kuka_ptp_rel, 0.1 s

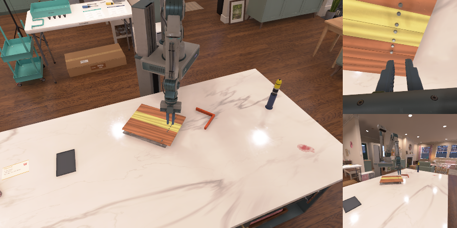R joints 65 43 -3 118 18 1 -12, 247 -463 109, 9 -28 -96, 95 30 0, 17. Torso joints 602. Base. Camera 631 -1258 1047, -30 64 -70, 91 42 -1

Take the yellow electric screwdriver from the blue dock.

PTP_REL {A1 -2.94, A2 -2.74, A3 -1.36, A4 1.26, A5 0.03, A6 1.95, A7 0.72}
GRIP(22.1)
